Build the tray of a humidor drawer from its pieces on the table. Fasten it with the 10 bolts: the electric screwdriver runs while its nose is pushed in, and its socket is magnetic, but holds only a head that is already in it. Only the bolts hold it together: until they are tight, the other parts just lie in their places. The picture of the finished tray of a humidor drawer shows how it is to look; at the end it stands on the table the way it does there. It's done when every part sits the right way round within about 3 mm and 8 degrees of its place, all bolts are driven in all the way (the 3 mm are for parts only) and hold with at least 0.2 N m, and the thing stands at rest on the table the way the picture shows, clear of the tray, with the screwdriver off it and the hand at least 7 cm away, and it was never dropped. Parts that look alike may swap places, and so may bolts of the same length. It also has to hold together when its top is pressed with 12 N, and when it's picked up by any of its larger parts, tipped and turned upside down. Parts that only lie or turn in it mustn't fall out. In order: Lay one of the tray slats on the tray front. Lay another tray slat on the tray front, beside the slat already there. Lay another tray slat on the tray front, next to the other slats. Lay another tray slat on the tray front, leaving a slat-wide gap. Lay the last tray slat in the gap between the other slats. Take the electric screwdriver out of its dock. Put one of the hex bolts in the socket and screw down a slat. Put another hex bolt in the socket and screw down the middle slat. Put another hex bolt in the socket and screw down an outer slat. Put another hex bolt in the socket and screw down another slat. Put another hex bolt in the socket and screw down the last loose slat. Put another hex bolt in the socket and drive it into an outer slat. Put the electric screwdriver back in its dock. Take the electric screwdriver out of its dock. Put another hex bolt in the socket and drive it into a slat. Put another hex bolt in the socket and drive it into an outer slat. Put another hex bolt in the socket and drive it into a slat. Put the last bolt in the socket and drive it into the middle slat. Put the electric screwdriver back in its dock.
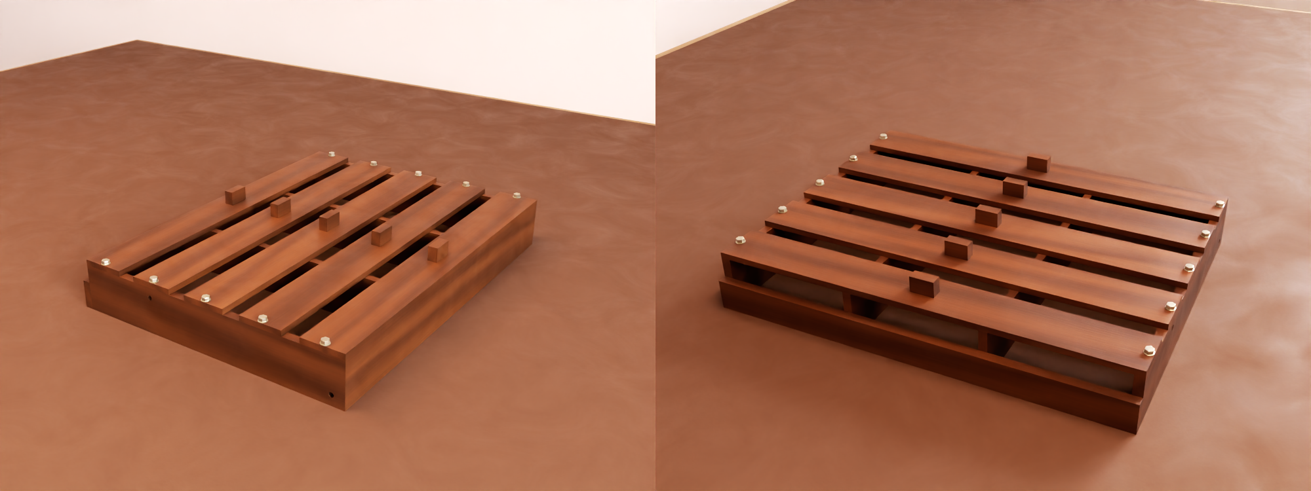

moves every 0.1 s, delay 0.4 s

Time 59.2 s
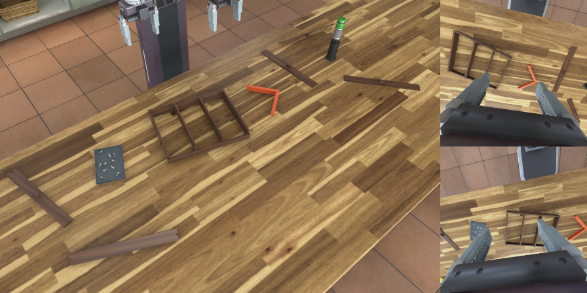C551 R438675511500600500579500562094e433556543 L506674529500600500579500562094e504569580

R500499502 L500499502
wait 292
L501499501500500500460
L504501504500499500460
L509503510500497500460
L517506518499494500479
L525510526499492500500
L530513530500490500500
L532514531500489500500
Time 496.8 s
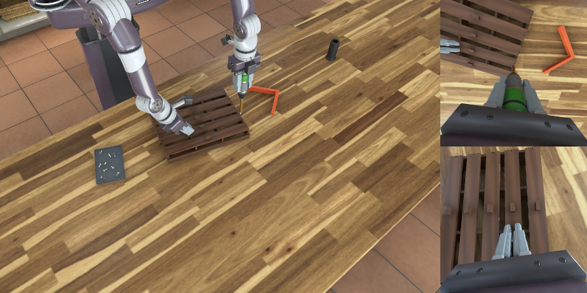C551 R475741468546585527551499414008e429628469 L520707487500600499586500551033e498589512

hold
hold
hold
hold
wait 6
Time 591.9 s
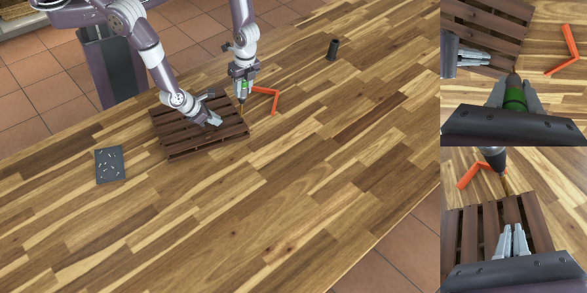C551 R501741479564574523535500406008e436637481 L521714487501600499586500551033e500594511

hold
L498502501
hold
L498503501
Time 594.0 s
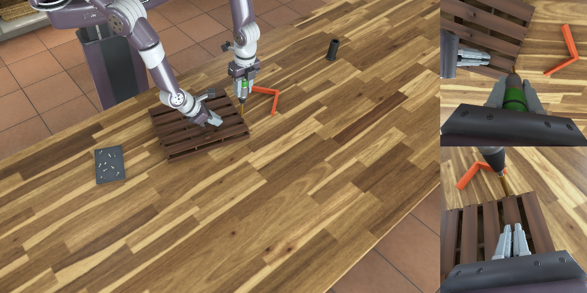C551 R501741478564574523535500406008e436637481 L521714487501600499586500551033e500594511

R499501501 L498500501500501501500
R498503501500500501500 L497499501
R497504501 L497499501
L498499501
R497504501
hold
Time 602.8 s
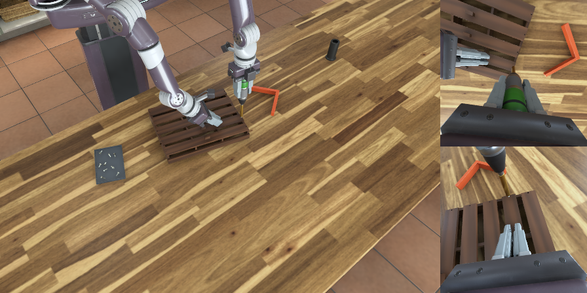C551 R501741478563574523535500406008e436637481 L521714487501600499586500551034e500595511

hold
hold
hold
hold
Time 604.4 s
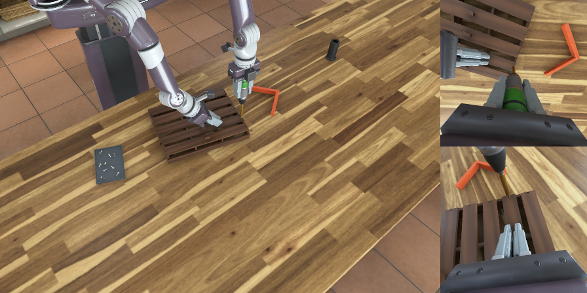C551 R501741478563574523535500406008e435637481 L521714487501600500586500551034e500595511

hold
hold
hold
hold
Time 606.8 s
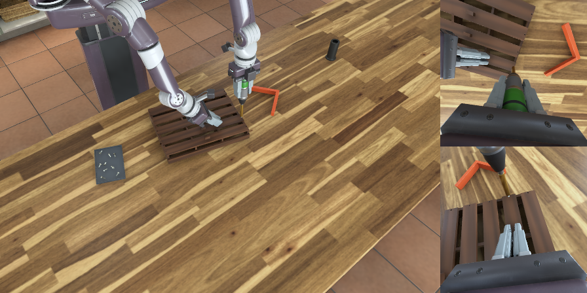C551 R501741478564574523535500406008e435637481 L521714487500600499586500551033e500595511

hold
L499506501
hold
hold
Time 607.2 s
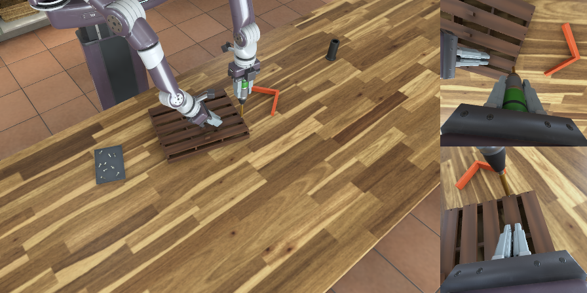C551 R501741478563574523535500406008e435637481 L521714487501600499586500551033e500595511

hold
L499507501
hold
hold
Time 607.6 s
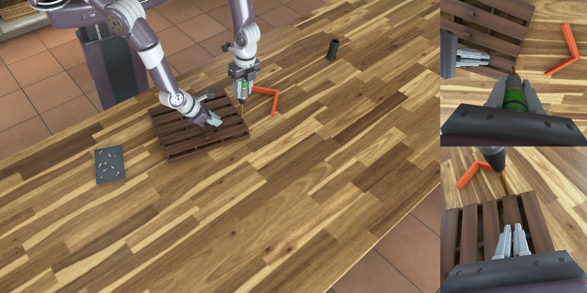C551 R501741478563574523535500406008e435637481 L521714487501600499586500551033e500595511

R500500500500500500500 L499499500
hold
hold
hold
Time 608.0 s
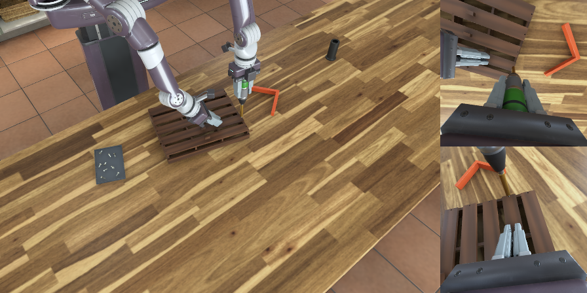C551 R501741478564574523535500406008e435637481 L521714487500600499586500551033e500595511

hold
hold
L499501501
hold
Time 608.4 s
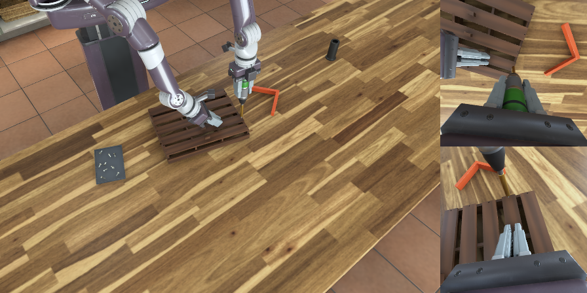C551 R501741478564574523535500406008e435637481 L521714487500600500586500551033e500594511

hold
hold
hold
hold
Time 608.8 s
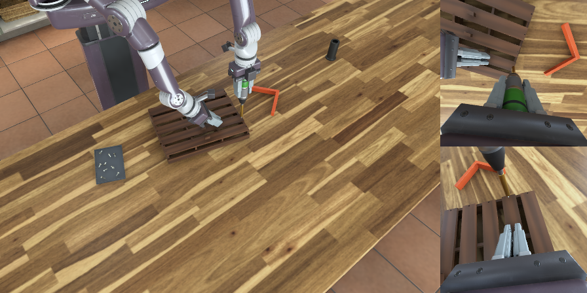C551 R501741478564574523535500406008e436637481 L521714487500600499586500551033e500594511

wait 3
L498501501
R498502502500500501500 L498500501
R498504503 L498499501
R498504503500499501500
L499500501
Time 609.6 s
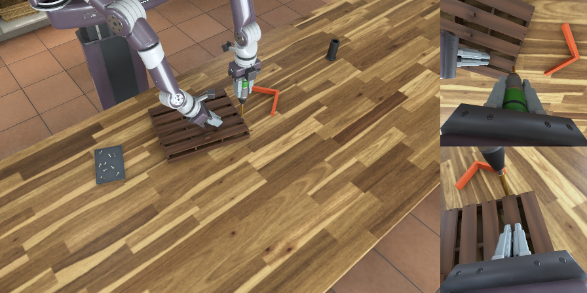C551 R501741478564574523535500406008e436637481 L521714487500600499586500551033e500594511

hold
R498504503
hold
hold
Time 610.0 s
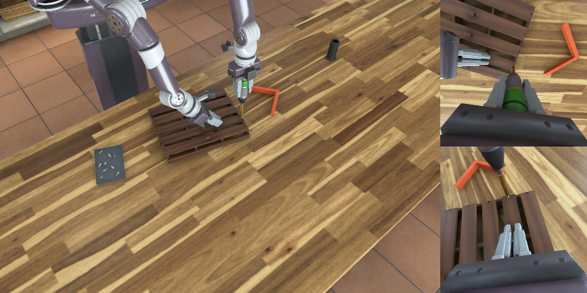C551 R501741478563574523535500406008e436637481 L521713487501600499586500551033e500594511

hold
hold
hold
hold
hold
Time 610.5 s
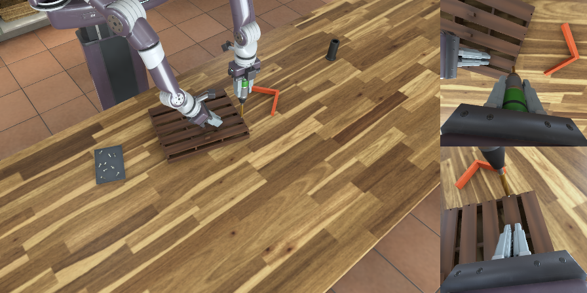C551 R501741478563574523535500406008e436637481 L521713487501600499586500551033e500594511

hold
hold
hold
L498499501
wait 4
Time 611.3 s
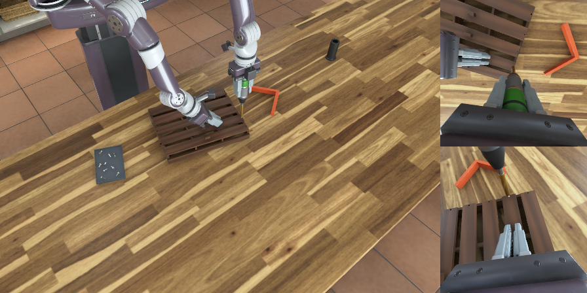C551 R501741478563574523535500406008e436637481 L521713487501600499586500551033e500594511

hold
hold
hold
hold
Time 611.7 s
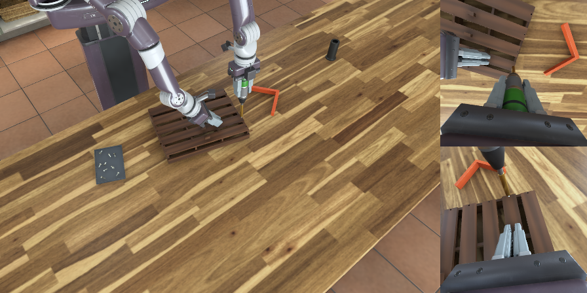C551 R501741478563574523535500406008e436637481 L521713487501600499586500551033e500594511

hold
hold
L498499501
hold
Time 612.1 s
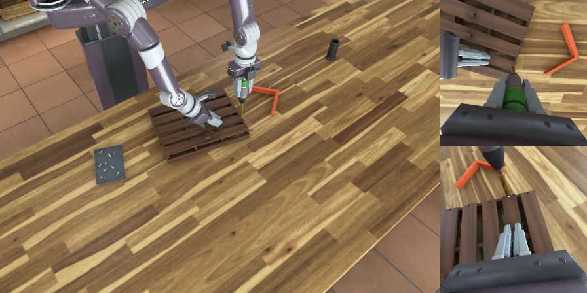C551 R501741478563574523535500406008e436637481 L521713487501600499586500551033e500594511

hold
hold
hold
hold
hold
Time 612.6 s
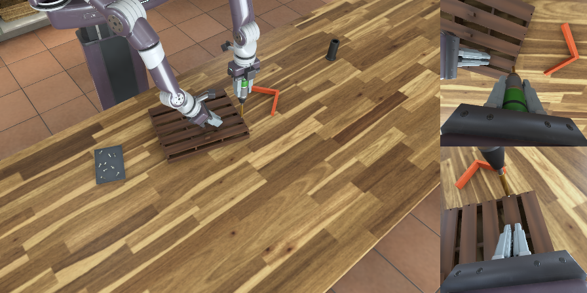C551 R501741478563574523535500406008e436637481 L521713487501600499586500551033e499594511

hold
hold
hold
hold
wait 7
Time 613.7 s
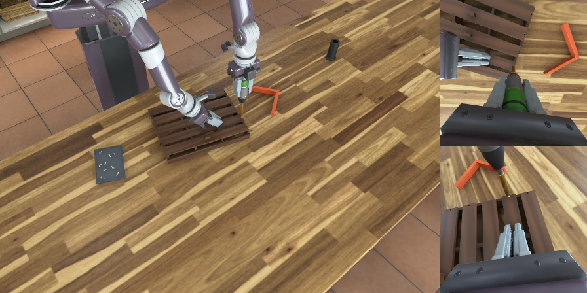C551 R501741478563574523535500406008e436637481 L521713487501600499586500551033e500594511

hold
hold
hold
hold
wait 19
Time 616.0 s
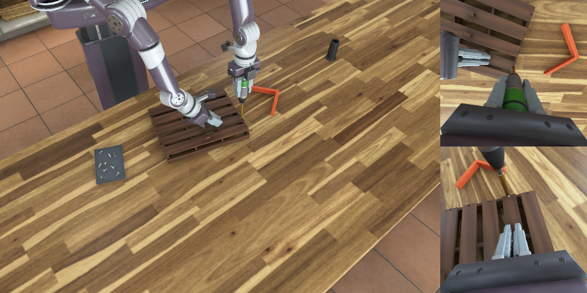C551 R501741478563574523535500406008e436637481 L521713487501600499586500551033e500594511

hold
hold
hold
hold
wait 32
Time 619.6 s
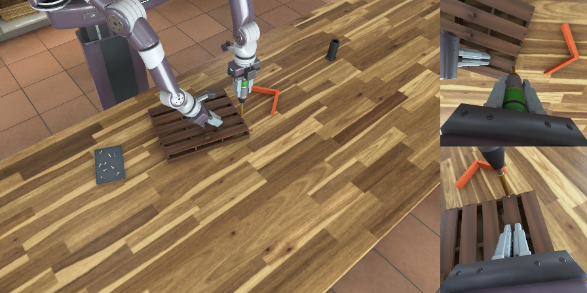C551 R501741478563574523535500406008e436637481 L521713487501600499586500551033e499594511

hold
hold
hold
hold
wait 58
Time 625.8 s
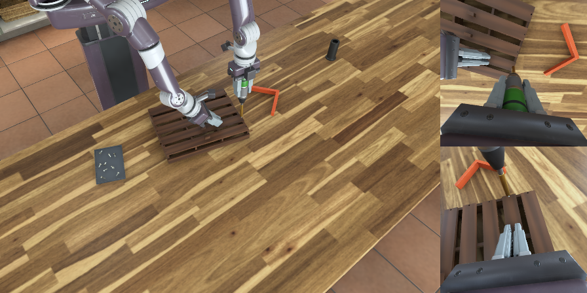C551 R501741478563574523535500406008e436637481 L521713487501600499586500551033e499594511

hold
hold
hold
hold
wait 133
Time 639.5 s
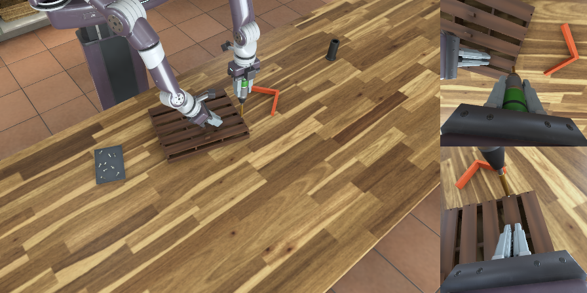C551 R501741478563574523535500406008e436637481 L521713487501600499586500551033e499594511

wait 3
R498501503 L499498500
R498500503
R498498502
R498497502
L498497501
hold
L498498501
hold
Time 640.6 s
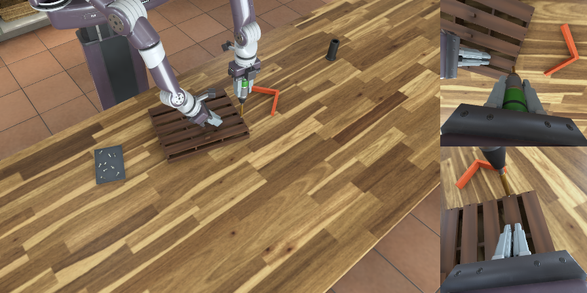C551 R501741478562575524535500406008e436636481 L521713487500600500586500551033e500594511

L498498502
hold
L498498501
hold
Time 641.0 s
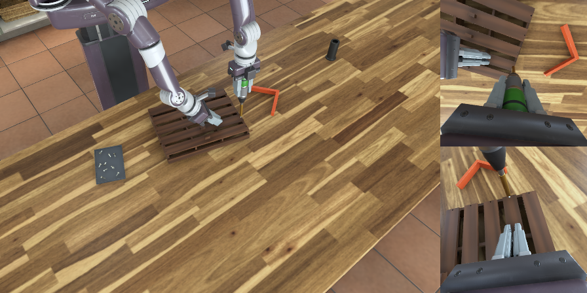C551 R501740478562575524535500406008e436636481 L521713487500600500586500551033e500593511

hold
hold
hold
hold
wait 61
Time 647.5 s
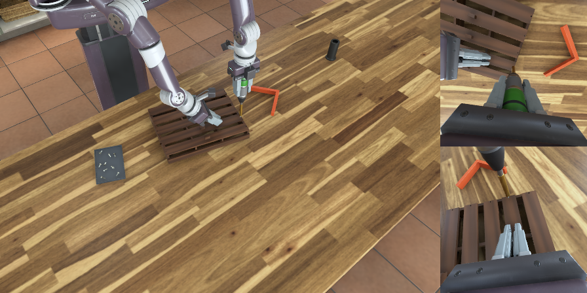C551 R501740478562575524535500406008e436636481 L520713487500600500586500551033e500593512

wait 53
L499498500
L500499499501500500500
hold
L499499499
hold
R499498501 L499499501
hold
L498498501
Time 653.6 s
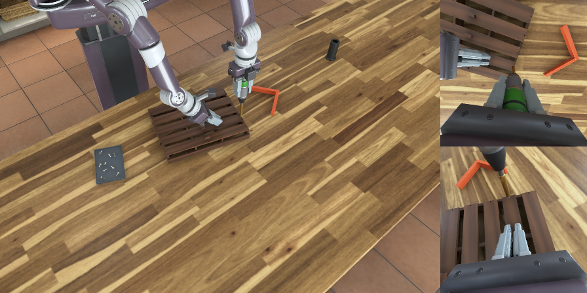C551 R501740478562575524535500406008e436636481 L521713487500600501586500551033e500594511

hold
L498499500
hold
hold
hold
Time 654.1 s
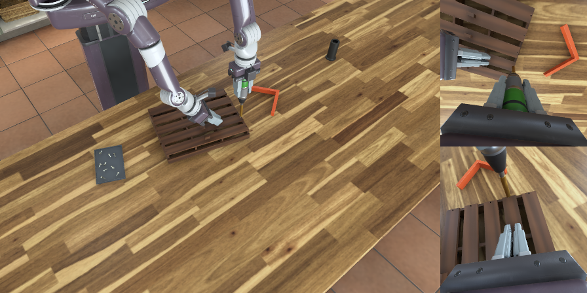C551 R501740479562575524535500406008e436636481 L521714487500600500586500551033e500594511

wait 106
L498499501
hold
L499500501
hold
L499500501501500500500
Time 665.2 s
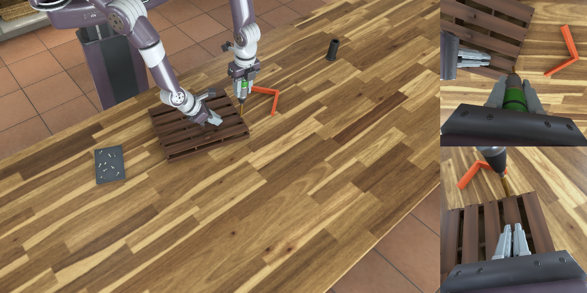C551 R501740479562575524535500406008e436636481 L521714487500600501586500551033e500594511

hold
L499499500
hold
hold
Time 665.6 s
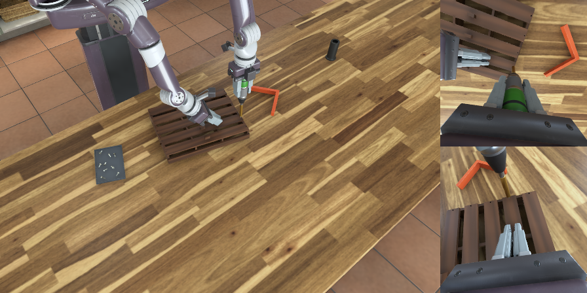C551 R501740479562575524535500406008e436636481 L521714487500600500586500551033e500594511

hold
hold
hold
hold
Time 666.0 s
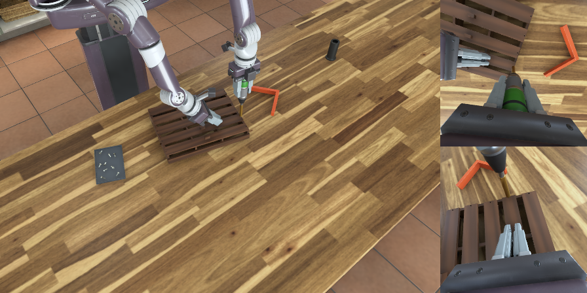C551 R501740479562575524535500406008e436636481 L521714487500600501586500551033e500594511

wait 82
R499500500
R499502501
R499503501
R498502500
R498503500
R497503501
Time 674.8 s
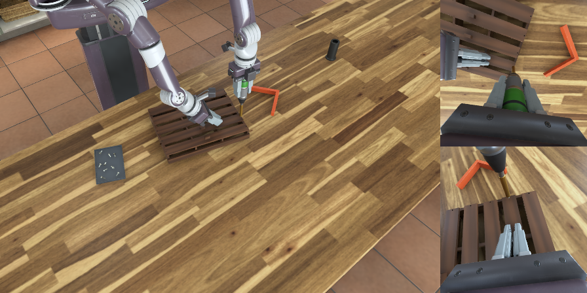C551 R501741478562575524535500406008e436636481 L521714487500600501586500550033e500594511

hold
hold
hold
hold
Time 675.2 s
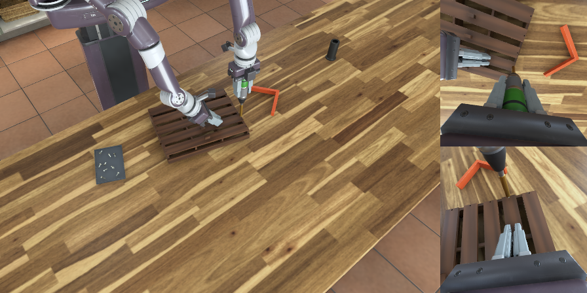C551 R501741479563574524535500406008e436637481 L521714487500600501586500550033e500594511

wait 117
L499501500
L499502500
L498503500
hold
L499502501
L499502501
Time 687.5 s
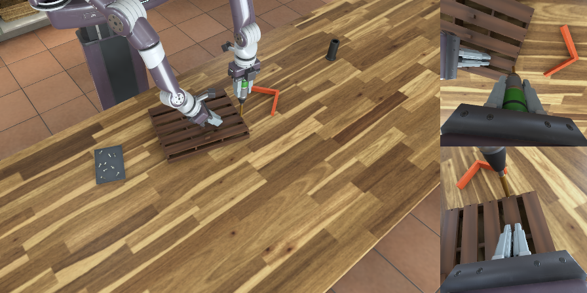C551 R501741479563574524535500406008e436637481 L521714487500600501586500550033e500595511

hold
hold
hold
L498502500
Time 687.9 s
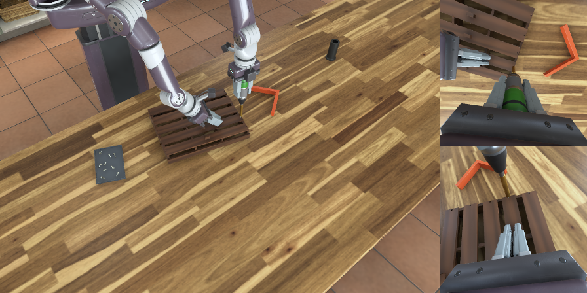C551 R501741479563574524535500406008e436637481 L521714487500600501586499550033e500595511

hold
hold
hold
L499503501
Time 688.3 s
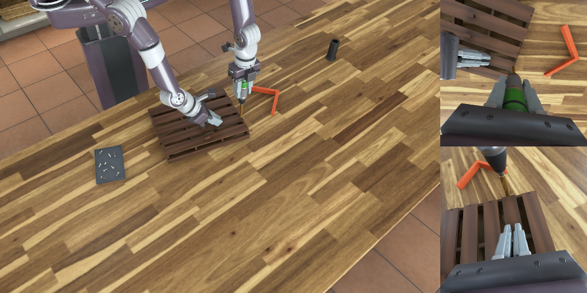C551 R501741479563574524535500406008e436637481 L521714487500600501586500551033e500595511

hold
L499502501
hold
hold
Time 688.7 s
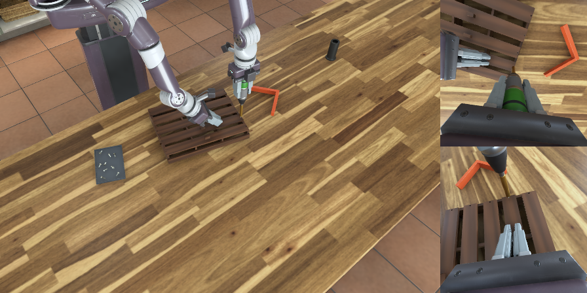C551 R501741478563574524535500406008e436637481 L521714487500600501586499550033e500595511

L498502501
hold
hold
hold
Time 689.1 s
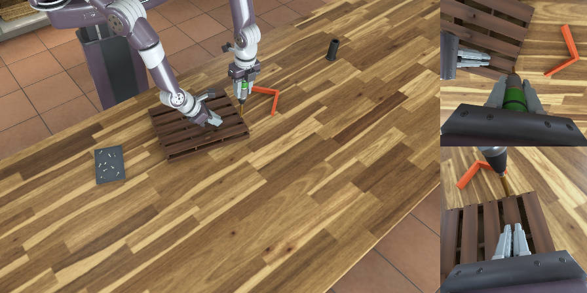C551 R501741478563574524535500406008e436637481 L521714487500600501586500550033e500595511

hold
L499503501
hold
hold
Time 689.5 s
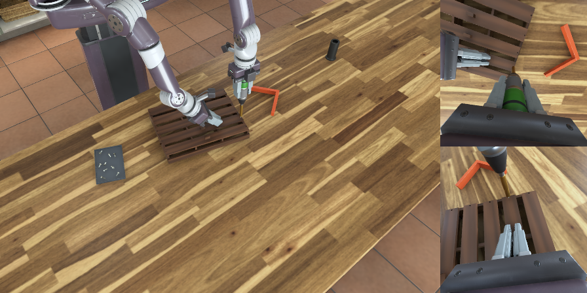C551 R501741478563574524535500406008e436637481 L521714487500600501586499551033e500595511

hold
hold
hold
L498503501
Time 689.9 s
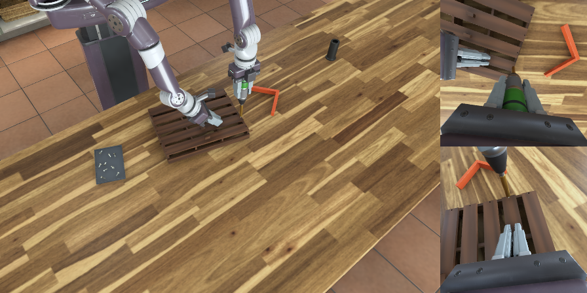C551 R501741478563574524535500406008e436637481 L521715487500600501586500550033e500595511

hold
hold
hold
L499503502
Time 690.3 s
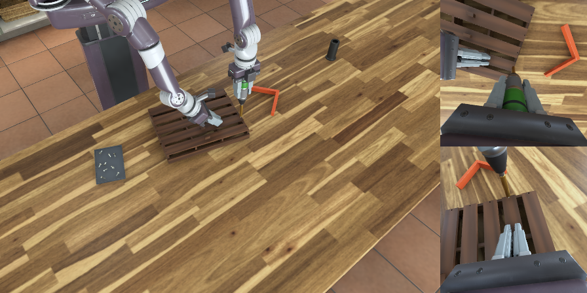C551 R501741478563574524535500406008e436637481 L521715487500600501586500550033e500595511

R499499500500500500500 L499499500500500500500
L499499501
hold
hold
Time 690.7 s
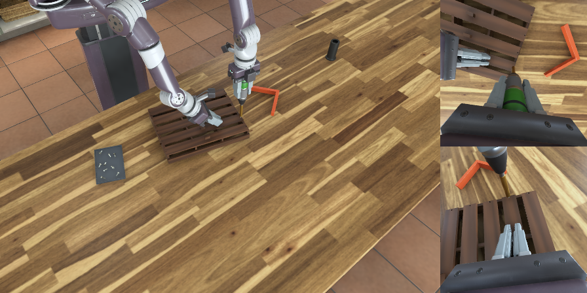C551 R501741478563574523535500406008e436637481 L521714487500600501586500551033e500595511

L498501502
hold
hold
hold
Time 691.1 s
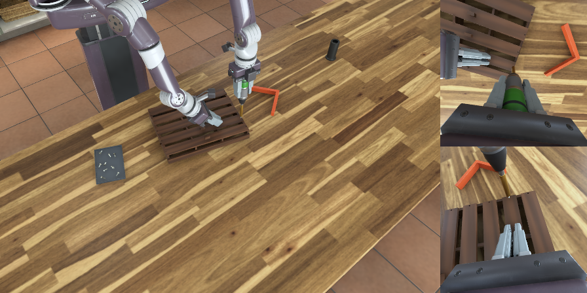C551 R501741478563574524535500406008e436637481 L521714487500600500586500551033e500595511

hold
hold
hold
hold
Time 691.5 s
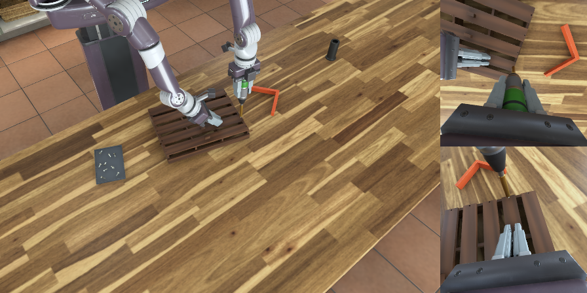C551 R501741478563574523535500406008e436637481 L521714487500600501586500550033e500595511

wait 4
R499501501 L498500502
R498503501 L498499502
R497504501 L498499501
hold
hold
L499499501
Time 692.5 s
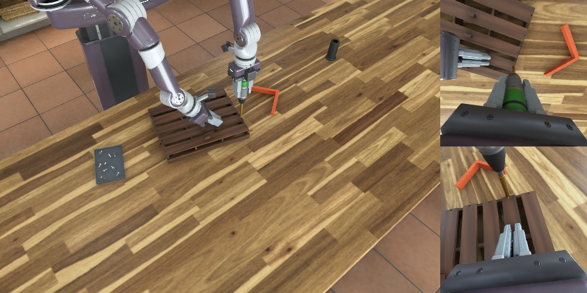C551 R501741478563574523535500406008e436637481 L521714487500600500586500550033e500594511

hold
hold
hold
hold
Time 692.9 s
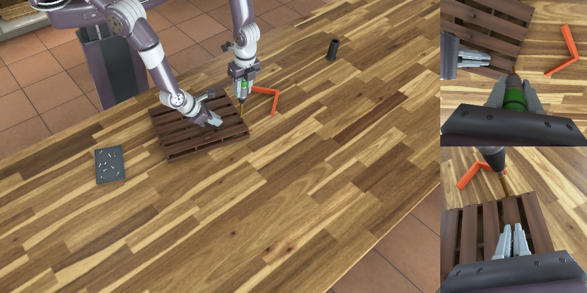C551 R501741478564573524535500406008e436637481 L521714487500600500586500550033e500594511

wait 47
L499500501
hold
L498499502
L498499503
L498499503
hold
hold
L498500501
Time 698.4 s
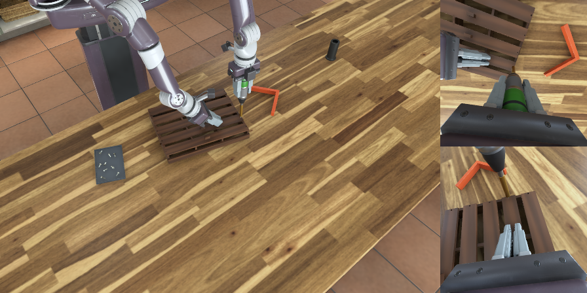C551 R501741478564573524535500406008e435637481 L521714487500600500586500551033e500594511

L499500500
hold
L500500499
L500500498
